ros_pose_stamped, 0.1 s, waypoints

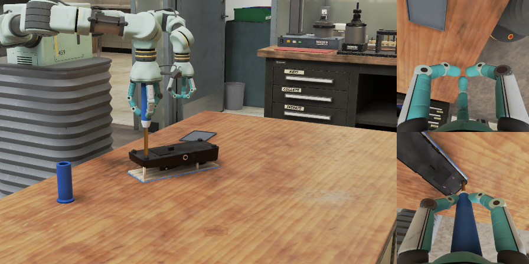R 590 -256 209, 0 -2 -100, -24 -97 2, 22, tips 0 -17 146, 18 10 146, -17 10 146. L 376 347 119, 1 0 -100, -64 -77 0, 12, tips 0 14 132, 12 -7 132, -12 -7 133. Base. Camera 1457 -1616 576, -44 86 -26, 89 46 0
right_pose: {position: {x: 0.5899, y: -0.2562, z: 0.2086}, orientation: {x: 0.992, y: -0.123, z: 0.003, w: 0.009}}
right_gripper: {position: 0.0224}
right_thumb: {thumb_x: 0.0000, thumb_y: -0.0170, thumb_z: 0.1459}
right_index: {index_x: 0.0182, index_y: 0.0096, index_z: 0.1462}
right_middle: {middle_x: -0.0174, middle_y: 0.0099, middle_z: 0.1461}
left_pose: {position: {x: 0.3764, y: 0.3470, z: 0.1193}, orientation: {x: -0.940, y: 0.340, z: -0.003, w: 0.000}}
left_gripper: {position: 0.0120}
left_thumb: {thumb_x: 0.0000, thumb_y: 0.0141, thumb_z: 0.1324}
left_index: {index_x: 0.0122, index_y: -0.0068, index_z: 0.1325}
left_middle: {middle_x: -0.0121, middle_y: -0.0069, middle_z: 0.1327}
base: {forward: 0.0000, left: 0.0000, turn_left: 0.000}

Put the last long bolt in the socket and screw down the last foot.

right_pose: {position: {x: 0.5901, y: -0.2572, z: 0.2059}, orientation: {x: 0.992, y: -0.123, z: 0.003, w: 0.003}}
right_gripper: {position: 0.0083}
right_thumb: {thumb_x: 0.0010, thumb_y: 0.0048, thumb_z: 0.1330}
right_index: {index_x: -0.0157, index_y: -0.0074, index_z: 0.1204}
right_middle: {middle_x: 0.0166, middle_y: -0.0073, middle_z: 0.1203}
left_pose: {position: {x: 0.3768, y: 0.3462, z: 0.1190}, orientation: {x: -0.940, y: 0.341, z: -0.004, w: -0.005}}
left_gripper: {position: 0.0124}
left_thumb: {thumb_x: 0.0000, thumb_y: 0.0145, thumb_z: 0.1321}
left_index: {index_x: 0.0123, index_y: -0.0072, index_z: 0.1321}
left_middle: {middle_x: -0.0125, middle_y: -0.0066, middle_z: 0.1323}
base: {forward: 0.0003, left: -0.0002, turn_left: 0.000}
